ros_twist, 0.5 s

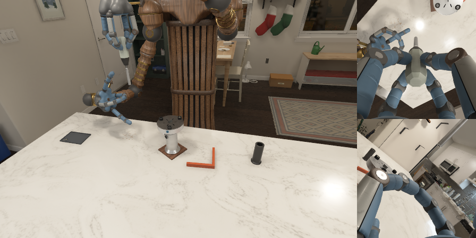R 603 -268 1028, 34 92 21, 94 -35 2, 0, tips 0 -8 162, 131 0 168, 0 8 162, -131 0 168. L 623 -198 1291, 1 0 -100, 0 100 0, 27, tips 0 22 178, 24 0 177, 0 -24 178, -23 0 177. Base. Camera 1384 189 1434, -83 -18 -53, -19 98 -5

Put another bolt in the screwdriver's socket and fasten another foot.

right_twist: {linear: {x: 0.034, y: 0.100, z: 0.001}, angular: {x: 0.04, y: 0.01, z: 0.00}}
right_gripper: {position: 0.000}
right_thumb: {thumb_x: 0.000, thumb_y: 0.000, thumb_z: 0.000}
right_index: {index_x: 0.000, index_y: 0.000, index_z: 0.000}
right_middle: {middle_x: 0.000, middle_y: 0.000, middle_z: 0.000}
right_ring: {ring_x: 0.000, ring_y: 0.000, ring_z: 0.000}
left_twist: {linear: {x: 0.000, y: 0.000, z: 0.000}, angular: {x: 0.00, y: 0.00, z: 0.00}}
left_gripper: {position: 0.012}
left_thumb: {thumb_x: 0.000, thumb_y: 0.000, thumb_z: 0.000}
left_index: {index_x: -0.001, index_y: 0.000, index_z: -0.002}
left_middle: {middle_x: 0.000, middle_y: 0.000, middle_z: 0.000}
left_ring: {ring_x: 0.000, ring_y: 0.000, ring_z: 0.000}
cmd_vel: {linear: {x: 0.000, y: 0.000}, angular: {z: 0.000}}
